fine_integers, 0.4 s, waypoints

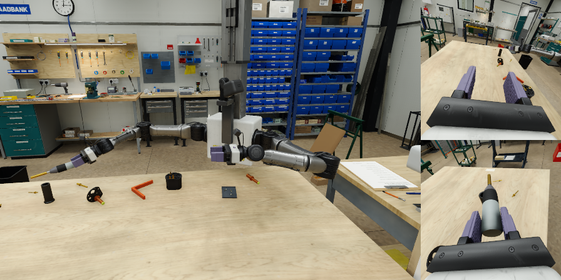R 628 -661 168, 84 -43 -33, -46 -89 -1, 37. L 512 113 311, 50 -87 1, -87 -50 0, 56. Base. Camera 1366 540 689, -84 -44 -32, -46 89 -1
62849,-66106,16763,22947,-5644,16318,3725,51227,11264,31057,15767,-9149,15883,5578,0,0,0

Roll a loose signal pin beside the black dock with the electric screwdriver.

60222,-65690,17862,22305,-6403,16052,0,51265,11229,31071,15763,-9148,15886,5578,-19,-12,1
